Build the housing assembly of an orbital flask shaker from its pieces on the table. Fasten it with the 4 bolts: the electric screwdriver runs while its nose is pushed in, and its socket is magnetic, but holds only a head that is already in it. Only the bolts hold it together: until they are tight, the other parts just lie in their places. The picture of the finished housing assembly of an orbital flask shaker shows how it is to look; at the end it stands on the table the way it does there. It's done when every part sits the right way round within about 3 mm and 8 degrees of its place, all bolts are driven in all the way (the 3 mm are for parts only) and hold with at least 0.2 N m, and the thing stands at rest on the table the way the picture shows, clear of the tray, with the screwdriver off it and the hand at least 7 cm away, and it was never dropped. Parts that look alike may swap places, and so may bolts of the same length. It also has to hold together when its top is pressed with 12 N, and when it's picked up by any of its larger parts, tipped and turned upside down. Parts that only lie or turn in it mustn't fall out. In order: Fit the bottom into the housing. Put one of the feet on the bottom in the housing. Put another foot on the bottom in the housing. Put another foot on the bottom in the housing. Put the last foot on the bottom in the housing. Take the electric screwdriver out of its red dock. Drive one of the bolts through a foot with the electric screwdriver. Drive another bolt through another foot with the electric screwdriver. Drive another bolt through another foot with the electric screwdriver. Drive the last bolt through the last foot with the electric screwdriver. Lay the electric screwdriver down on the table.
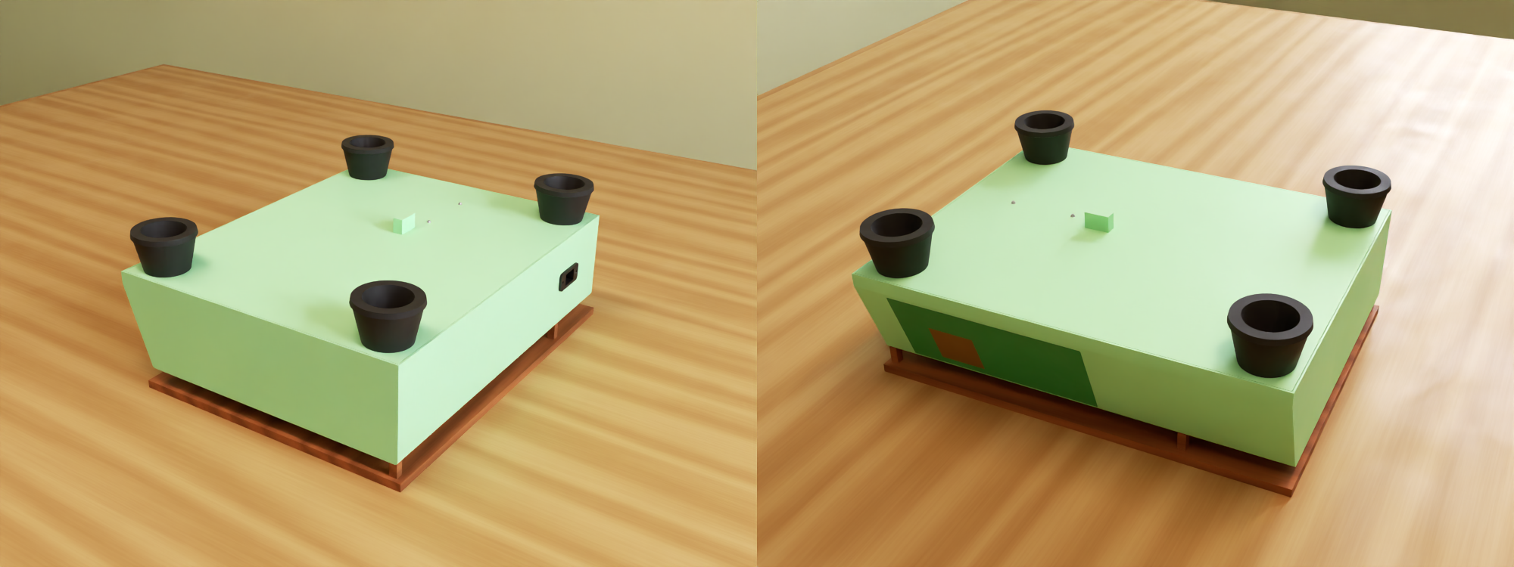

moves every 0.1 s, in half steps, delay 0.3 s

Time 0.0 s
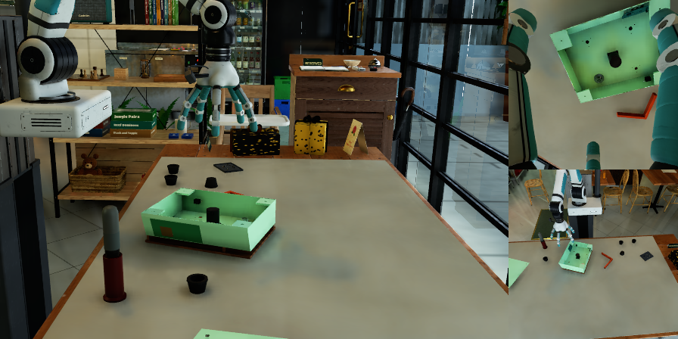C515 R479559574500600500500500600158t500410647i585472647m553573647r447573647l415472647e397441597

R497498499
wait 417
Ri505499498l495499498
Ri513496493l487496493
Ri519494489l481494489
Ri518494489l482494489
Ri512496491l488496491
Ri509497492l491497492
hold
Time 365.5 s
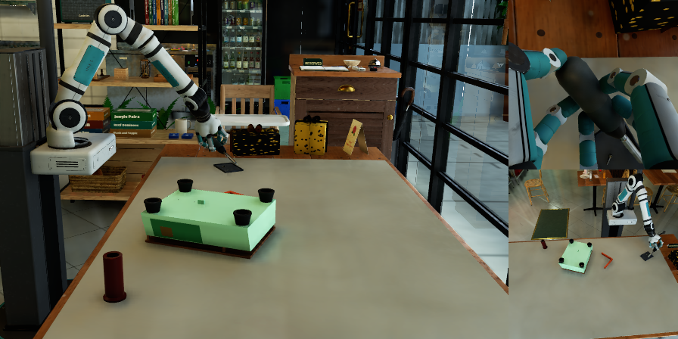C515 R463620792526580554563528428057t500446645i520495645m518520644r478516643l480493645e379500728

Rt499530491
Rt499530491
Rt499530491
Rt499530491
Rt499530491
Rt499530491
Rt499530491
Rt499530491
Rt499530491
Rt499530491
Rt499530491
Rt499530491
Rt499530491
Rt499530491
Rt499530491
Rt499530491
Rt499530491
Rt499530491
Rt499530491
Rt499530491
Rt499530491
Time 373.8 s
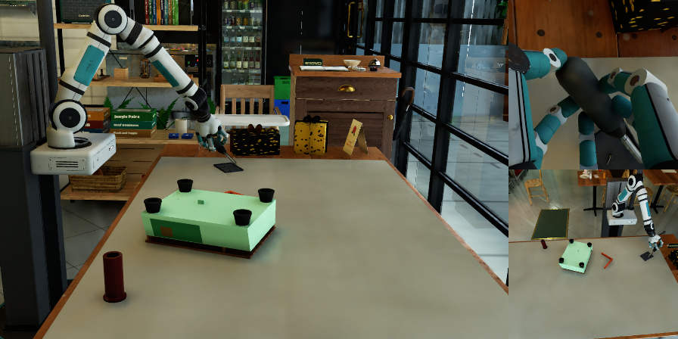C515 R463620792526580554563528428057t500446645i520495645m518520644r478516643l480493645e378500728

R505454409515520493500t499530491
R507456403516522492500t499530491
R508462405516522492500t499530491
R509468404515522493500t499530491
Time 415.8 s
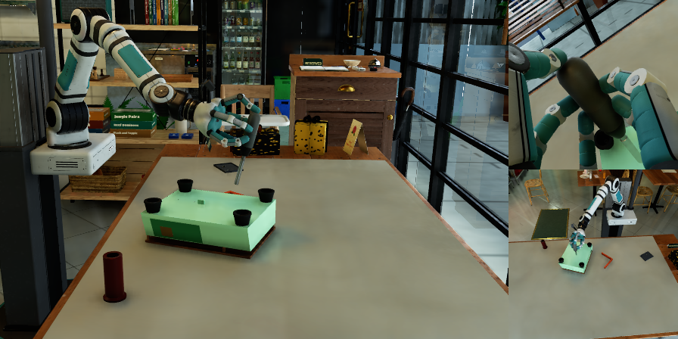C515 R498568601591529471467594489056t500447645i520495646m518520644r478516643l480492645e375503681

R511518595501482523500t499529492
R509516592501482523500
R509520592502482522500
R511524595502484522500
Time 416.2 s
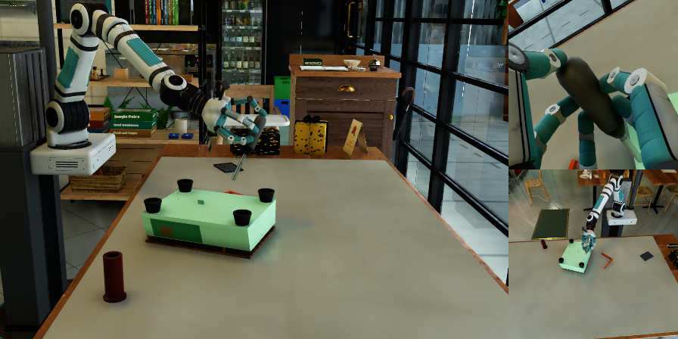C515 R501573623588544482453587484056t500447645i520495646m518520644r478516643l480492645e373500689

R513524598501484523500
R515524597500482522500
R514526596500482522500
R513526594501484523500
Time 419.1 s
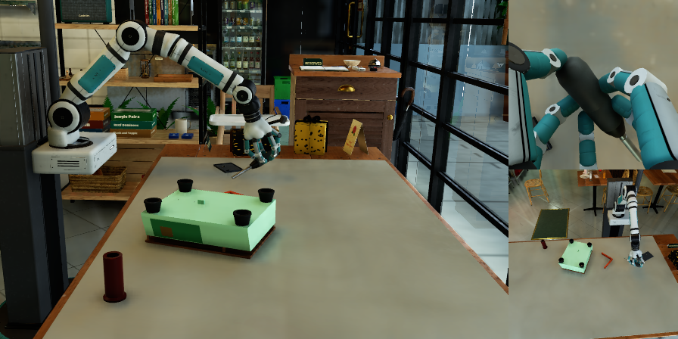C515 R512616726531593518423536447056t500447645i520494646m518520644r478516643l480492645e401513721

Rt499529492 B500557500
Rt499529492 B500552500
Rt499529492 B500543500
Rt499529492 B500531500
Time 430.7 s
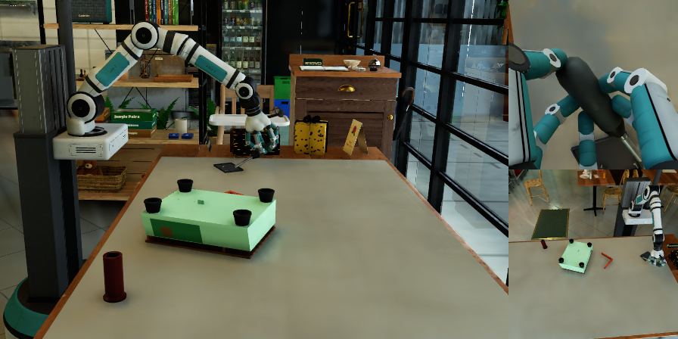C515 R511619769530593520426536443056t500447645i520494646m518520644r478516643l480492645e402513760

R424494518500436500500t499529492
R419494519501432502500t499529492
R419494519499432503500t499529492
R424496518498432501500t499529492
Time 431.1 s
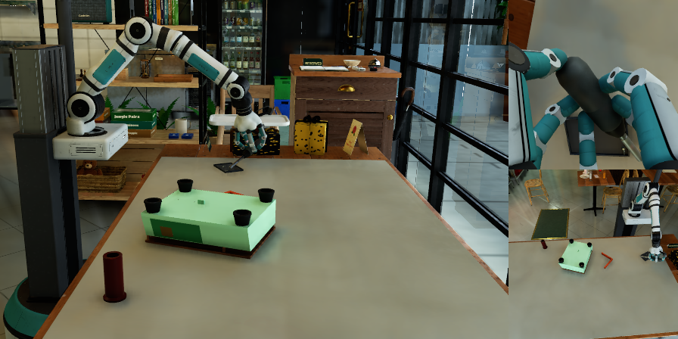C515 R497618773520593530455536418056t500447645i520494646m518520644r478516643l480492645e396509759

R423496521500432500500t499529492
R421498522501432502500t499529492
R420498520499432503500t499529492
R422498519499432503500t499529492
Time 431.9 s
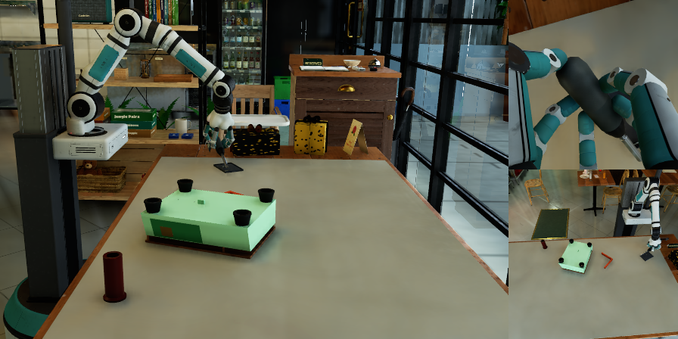C515 R460618783483594531553535423056t500447645i520494646m518520644r478516643l480492645e387502762

R426494521499440503500t499529492
R441498516498450501500t499529492
R462508508500468500500t499529492
R481514503500484500500t499529492
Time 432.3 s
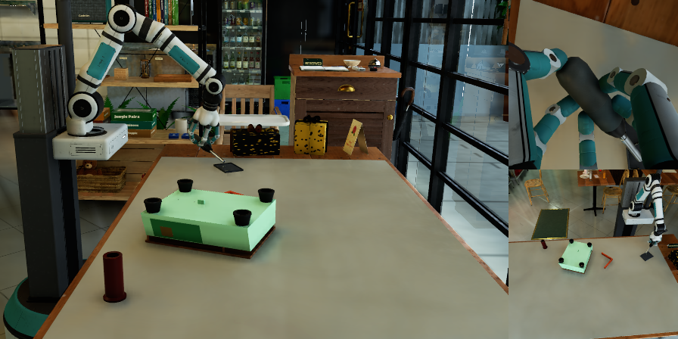C515 R445617787471594521580535452056t500447645i520494646m518520644r478516643l480491645e380499766

R493510500t499529492
Rt499529492
Rt499529492
Rt499529492
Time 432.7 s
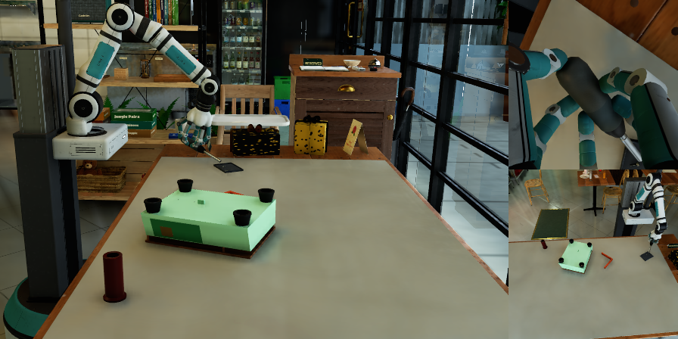C515 R439620789468594515587535465056t500447645i520494646m518520644r478516643l480491645e379499767

Rt499529492
Rt499529492
Rt499529492
Rt499529492
Rt499529492
Rt499529492
Rt499529492
Rt499529492
Rt499529492
Rt499529492
Rt499529492
Rt499529492
Rt499529492
Rt499529492
Rt499529492
Rt499529492
Rt499529492
Rt499529492
Rt499529492
Rt499529492
Rt499529492
Rt499529492
Rt499529492
Rt499529492
Rt499529492
Rt499529492
Rt499529492
Rt499529492
Rt499529492
Rt499529492
Rt499529492
Rt499529492
Rt499529492
Rt499529492
Rt499529492
Rt499529492
Rt499529492
Rt499529492
Rt499529492
Rt499529492
Rt499529492
Rt499529492
Rt499529492
Rt499529492
Rt499529492
Rt499529492
Rt499529492
Rt499529492
Rt499529492
R499496491t499529492
R503498482499498498500t499529492
R504500476t499529492
R502502477t499529492
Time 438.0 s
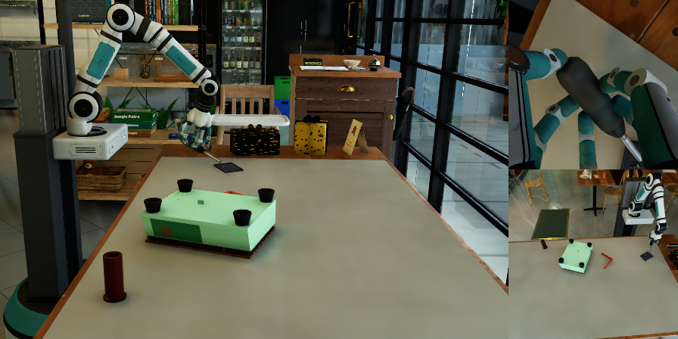C515 R439619788468594516587535465056t500447645i520494646m518520644r478516643l480491645e379499767

R501506483t499529492
R500510493t499529492
R501508497t499529492
R505502497t499529492
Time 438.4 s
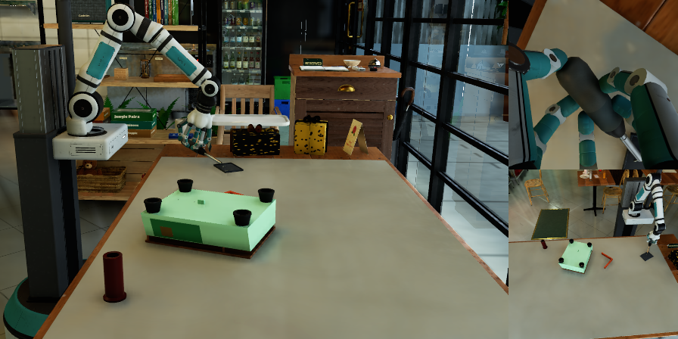C515 R440621784469594515587535466056t500447645i520494646m518520644r478516643l480491645e380499766

R506498494t499529492
R506496494t499529492
R505496492t499529492
R506496491t499529492
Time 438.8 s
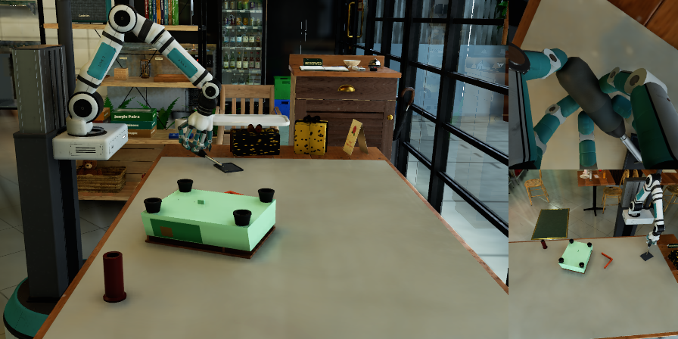C515 R441622783468594515587535466056t500447645i520494646m518520644r478516643l480491645e382500766

R506498491t499529492
R507498493t499529492
R507496493t499529492
R506496491t499529492
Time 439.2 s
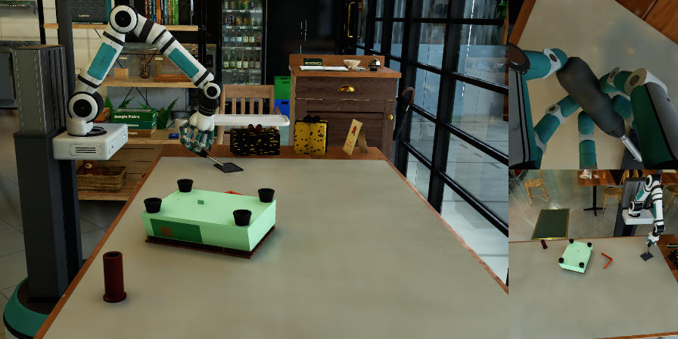C515 R443622782469594515587535466056t500447645i520494646m518520644r478516643l480491645e383500766

Rt499529492
R497496499t499529492
R489488502t499529492
R483476504t499529492
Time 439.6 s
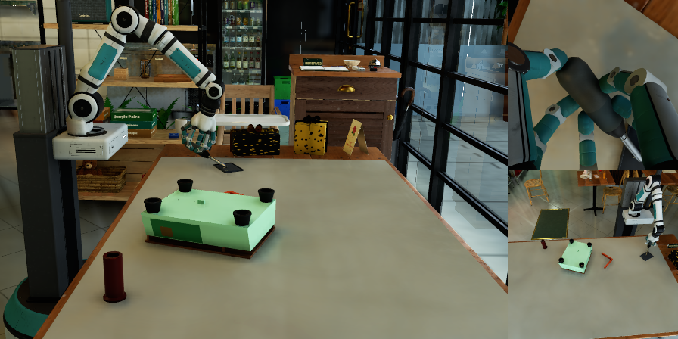C515 R444622781469594515587535466056t500447645i520494646m518520644r478516643l480491645e384501765

R480472506t499529492
R482474509t499529492
R484476508t499529492
R484476508t499529492
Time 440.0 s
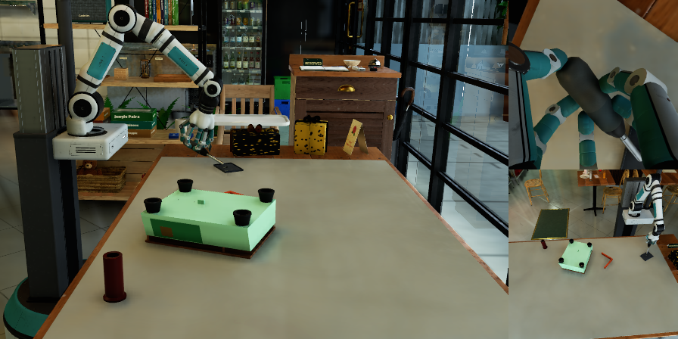C515 R442619782469594515587534466056t500447645i520494646m518520644r478516643l480491645e380499765

R485482507t499529492
R492490503t499529492
Rt499529492
Rt499529492
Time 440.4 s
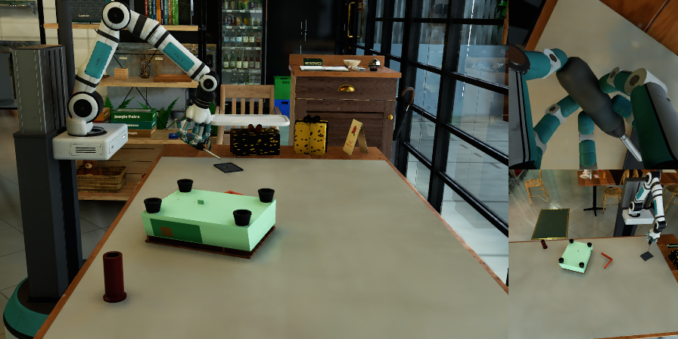C515 R438614784469594515587534466056t500447645i520494646m518520644r478516643l480491645e375497766

Rt499529492
Rt499529492
Rt499529492
Rt499529492
Rt499529492
Rt499529492
Rt499529492
Rt499529492
Rt499529492
Rt499529492
Rt499529492
Rt499529492
Rt499529492
Rt499529492
Rt499529492
Rt499529492
Rt499529492
Rt499529492
Rt499529492
Rt499529492
Rt499529492
Rt499529492
Rt499529492
Rt499529492
Rt499529492
Rt499529492
Rt499529492
Rt499529492
Rt499529492
Rt499529492
Rt499529492
Rt499529492
Rt499529492
Rt499529492
Rt499529492
Rt499529492
Rt499529492
Rt499529492
Rt499529492
Rt499529492
Rt499529492
Rt499529492
Rt499529492
Rt499529492
Rt499529492
Rt499529492
Rt499529492
Rt499529492
Rt499529492
Rt499529492
Rt499529492
Rt499529492
Rt499529492
Rt499529492
Rt499529492
Rt499529492
Rt499529492
Rt499529492
Rt499529492
Rt499529492
Rt499529492
Rt499529492
Rt499529492
Rt499529492
Rt499529492
Rt499529492
Rt499529492
Rt499529492
Rt499529492
Rt499529492
Rt499529492
Rt499529492
Rt499529492
R507496496500506500500t499529492
R521498491500520500500t499529492
R539500487502536499500t499529492
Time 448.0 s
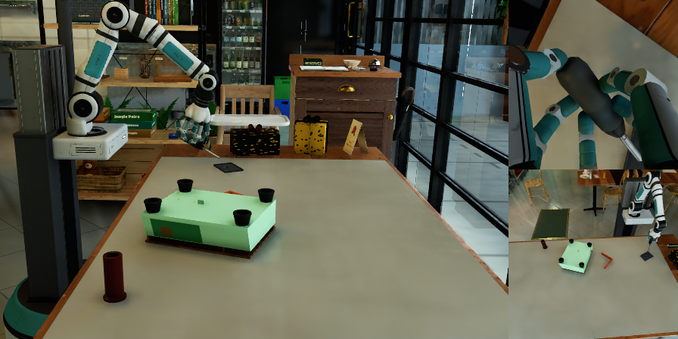C515 R438614784469594515587535466056t500447645i520494646m518520644r478516643l480491645e375497766

R557500482502550499500t499529492
R568498480500560500500t499529492
R574496479499566498500t499529492
R575496476499568498500t499529492
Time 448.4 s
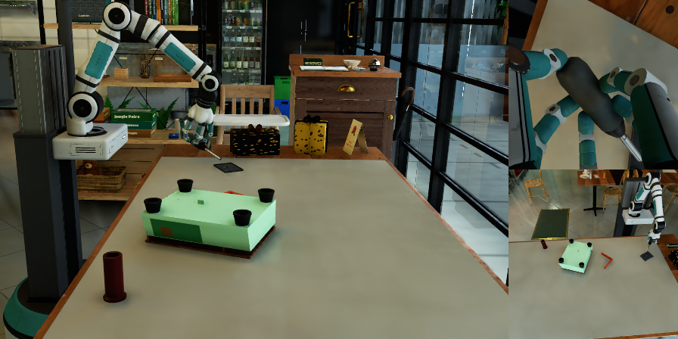C515 R445615783472594521579535449056t500447645i520494646m518520644r478516643l480491645e380499764

R574494474501568497500t499529492
R575494476501568497500t499529492
R576496477499568498500t499529492
R577500479499568498500t499529492
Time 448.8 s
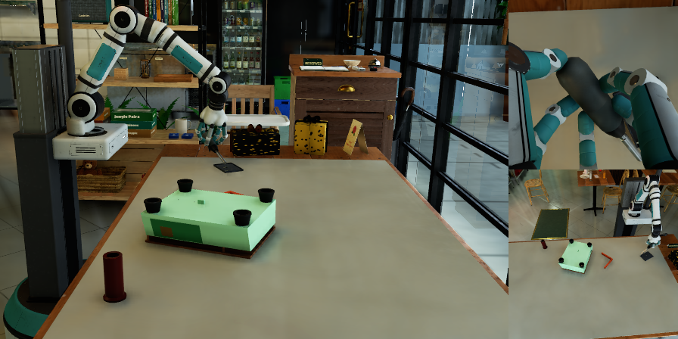C515 R462615779485594532544535417056t500447645i520494646m518520644r478516643l480491645e386502761

R576502477499568498500t499529492
R576502477499568498500t499529492
R575500480501568497500t499528492
R576498482501568497500t499528492l544497463
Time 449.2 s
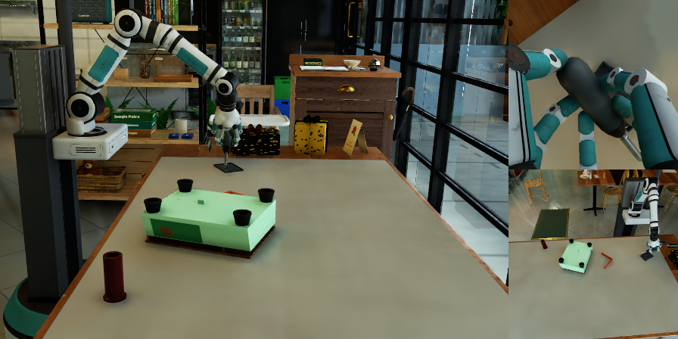C515 R480615774503594534497534406056t500447645i520494646m518520644r478516643l480491645e391505759

R579498482499568498500t499528492
R575500483499564498500t499528492
R564498485499556498500t499528492
R549500488499544498500t499528492
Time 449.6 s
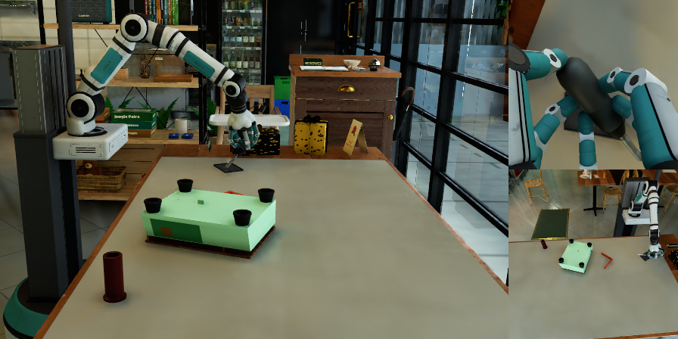C515 R498616770520594528450535421056t500447645i520494646m518520644r478516643l480491645e397509759

R531510492499528498500t499528492
R512512497499512498500t499528492
R502506499499504498500t499528492
Rt499528492
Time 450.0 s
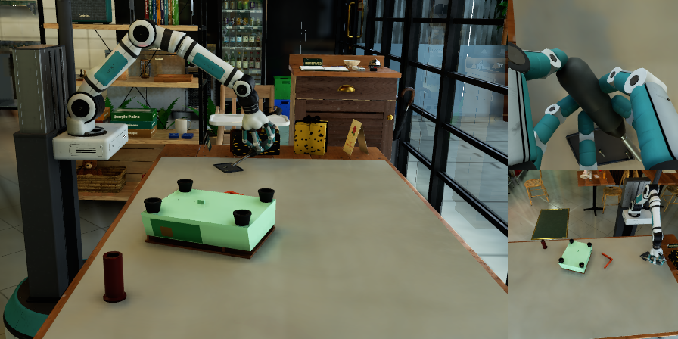C515 R512617767530594518424535445055t500447645i520494646m518520644r478516643l480491645e402514760

Rt499528492
Rt499528492
R499496498t499528492
Rt499528492
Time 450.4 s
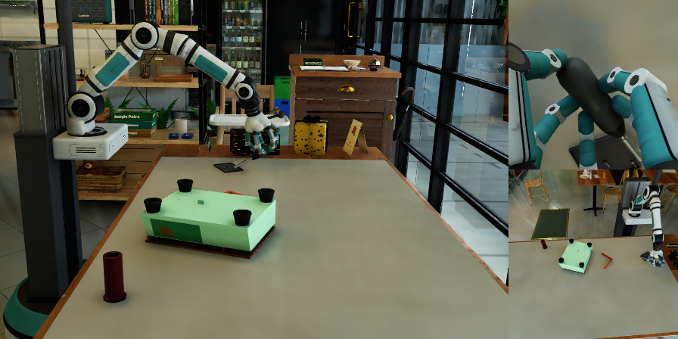C515 R513619767531594517422535448055t500447645i520494646m518520644r478516643l480491645e402514760

Rt499528492
Rt499528492
Rt499528492
Rt499528492
Rt499528492
Rt499528492
Rt499528492
Rt499528492
Rt499528492
Rt499528492
Rt499528492
Rt499528492
Rt499528492
Rt499528492
Rt499528492
Rt499528492
Rt499528492
Rt499528492
Rt499528492
Rt499528492
Rt499528492
Rt499528492
Rt499528492
Rt499528492
Rt499528492
Rt499528492
Rt499528492
Rt499528492
Rt499528492
Rt499528492
Rt499528492
Rt499528492
Rt499528492
Rt499528492
Rt499528492
Rt499528492
Rt499528492
Rt499528492
Rt499528492
Rt499528492
Rt499528492
Rt499528492
Rt499528492
Rt499528492
Rt499528492
Rt499528492
Rt499528492
Rt499528492
Rt499528492
Rt499528492
Rt499528492
Rt499528492
Rt499528492
Rt499528492
Rt499528492
Rt499528492
Rt499528492
Rt499528492
Rt499528492
Rt499528492
Rt499528492
Rt499528492
Rt499528492
Rt499528492
Rt499528492
Rt499528492
R495498503t499528492
R490500511t499528492
R486500516499502503500t499528492
R488502515t499528492
R489504509t499528492
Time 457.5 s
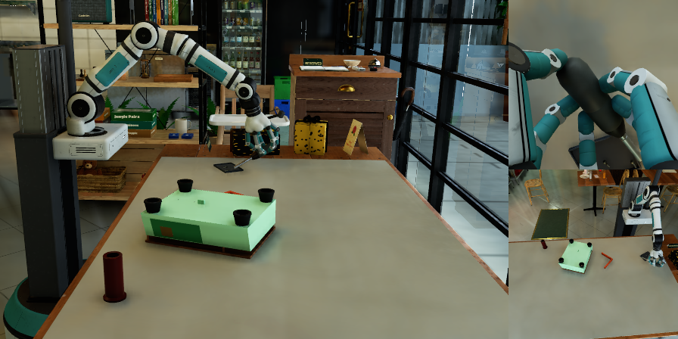C515 R512620768531594517422535448055t500447645i520494646m518520644r478516643l480491645e402514760

R488506500t499528492
R488508496t499528492
R491506494t499528492
R495502489500506500500t499528492
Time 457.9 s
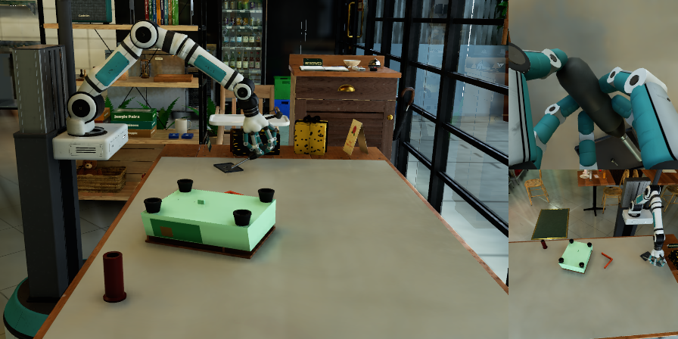C515 R510621770530594516421534448055t500447645i520494646m518520644r478516643l480491645e401513761

R500498478500518500500t499528492
R504496476500520500500t499528492
R502496484500512500500t499528492
Rt499528492
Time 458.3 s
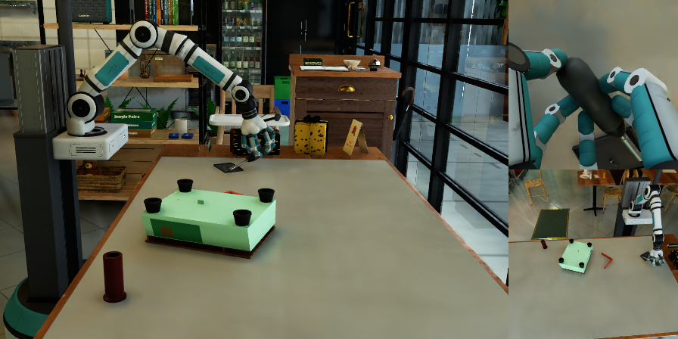C515 R509623768531594515420534451055t500447645i520494646m518520644r478515643l480491645e401513761

Rt499528492
Rt499528492
Rt499528492
R498496497500502500500t499528492
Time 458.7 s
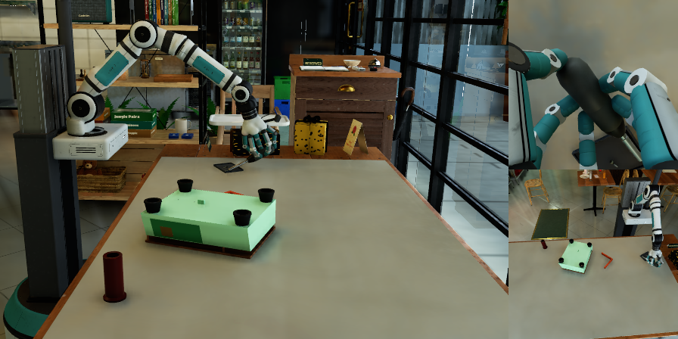C515 R510623766532594512416534458055t500447645i520494646m518520644r478516643l480491645e401513760

R502498484500512500500t499528492
R505498471500524500500t499528492
R504498466500528500500t499528492
R503498467500528500500t499528492
R498498468500528500500t499528492
R497498473500524500500t499528492
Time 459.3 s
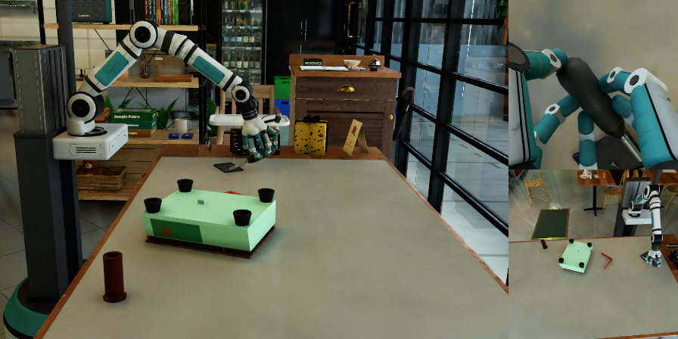C515 R511623761533594508411534470055t500447645i520494646m518520644r478515643l480491645e402513760

R494498499499502498500t499528492
R494498523499480498500t499528492
R491496534500470500500t499528492
R489496535502468499500t499528492
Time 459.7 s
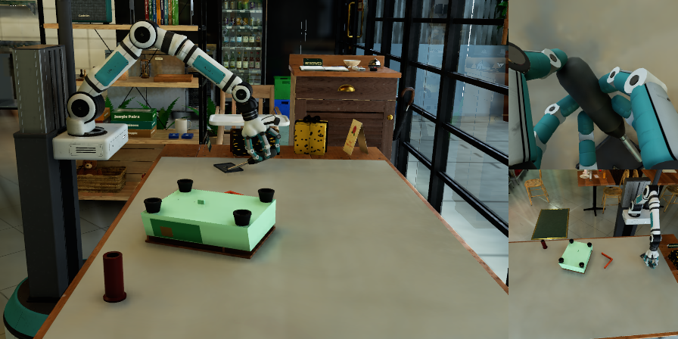C515 R511623756534594503407534485055t500447645i520494646m518520644r478515643l480491645e401513759

R487496532502470499500t499528492
R486496530500470500500t499528492
R485496529500470500500t499528492
R483496530502470499500t499528492
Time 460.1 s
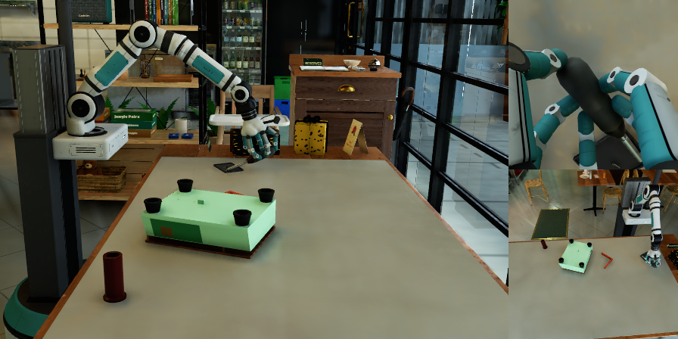C515 R509623764532594510413534465055t500447645i520494646m518520644r478515643l480491645e401512760

R482496531502470499500t499528492
R481498529500470500500t499528492
R478496528500472500500t499528492
R477496527502472499500t499528492
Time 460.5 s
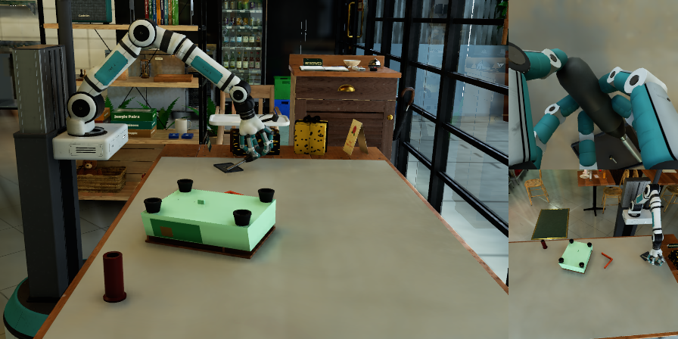C515 R506623771529594517423534446055t500447645i520494646m518520644r478515643l480491645e400511761

R475498523502472499500t499528492
R476498518500474500500t499528492
R478496517500476500500t499528492
R478496517503476501500t499528492
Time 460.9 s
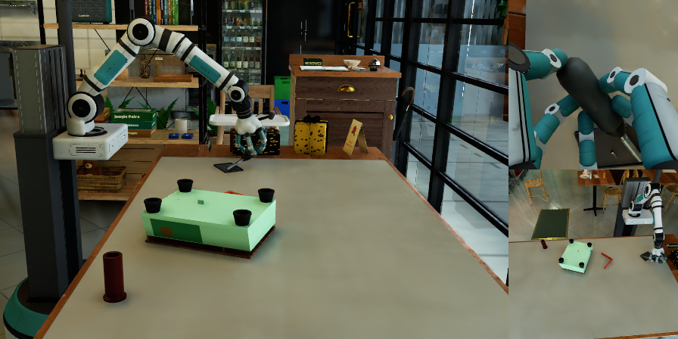C515 R501623777525594523437534430055t500447645i520494646m518520644r478515643l480491645e398510762

R476498515503478501500t499528492
R476498511500480500500t499528492
R478496510500480500500t499528492
R478494510502478499500t499528492
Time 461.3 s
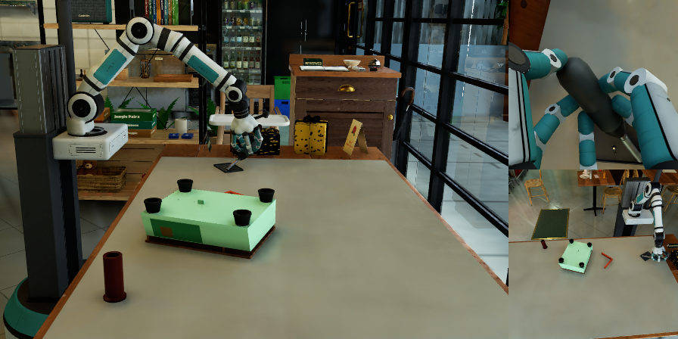C515 R496623782520594528452534419055t500447645i520494646m518520644r478515643l480491645e397509763

R475494509502476499500t499528492
R473494506500476500500t499528492
R482496502500486500500t499528492
R496496498500498500500t499528492l544498463
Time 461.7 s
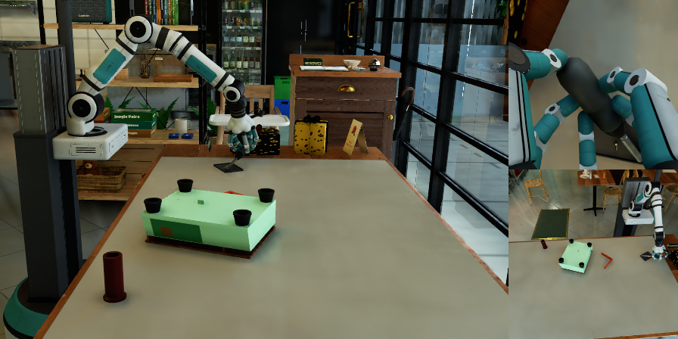C515 R491623784515594531466534413055t500447645i520494646m518520644r478515643l480491645e396508763

R511498491500512500500t499528492
R521498484500522500500t499528492
R524498482500526500500t499528492
R520498483500522500500t499528492
